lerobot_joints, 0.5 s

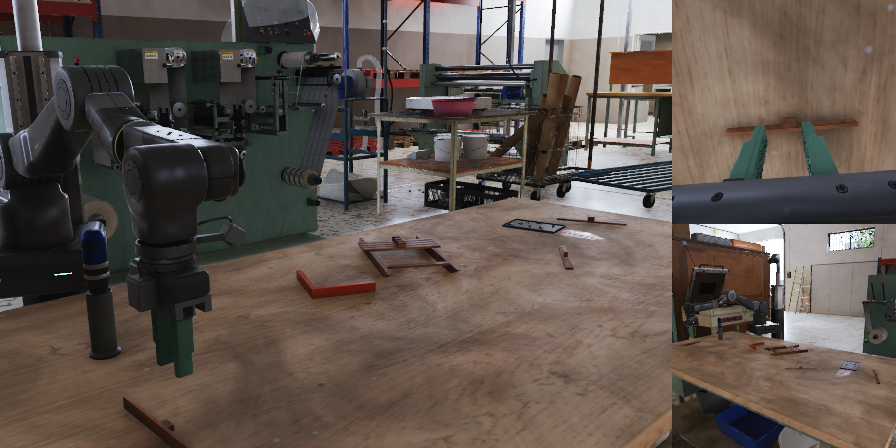R joints -24 78 16 0 85 88, 789 250 88, -1 -1 -100, 90 43 -1, 34. Torso joints 439. Base. Camera 1520 232 420, -93 29 -23, 30 95 -1
{"j1.pos": -24.0, "j2.pos": 78.5, "j3.pos": 16.2, "j4.pos": -0.2, "j5.pos": 85.4, "j6.pos": 88.3, "grip.pos": 31, "t1.pos": 438.8, "forward.pos": 0.0, "left.pos": 0.0, "turn_left.pos": 0.0}

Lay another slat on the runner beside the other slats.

{"j1.pos": -24.0, "j2.pos": 78.3, "j3.pos": 16.5, "j4.pos": -0.3, "j5.pos": 85.2, "j6.pos": 88.3, "grip.pos": 31, "t1.pos": 438.7, "forward.pos": 20.6, "left.pos": -35.9, "turn_left.pos": 0.0}
